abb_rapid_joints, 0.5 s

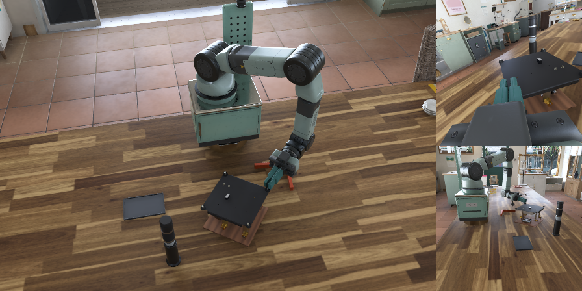R joints -42 66 6 118 91 -86 4, 400 76 139, 67 -72 -16, -73 -68 0, 6. Camera 1272 -223 1213, -71 11 -70, 18 98 -3
MoveAbsJ [-41.7,65.6,5.6,117.9,90.8,-85.8,3.6], vmax, fine, tool0;
g_MoveTo 6.2;

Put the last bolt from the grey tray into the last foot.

MoveAbsJ [-41.7,65.9,5.7,117.6,90.8,-85.8,3.6], vmax, fine, tool0;
g_MoveTo 0.2;
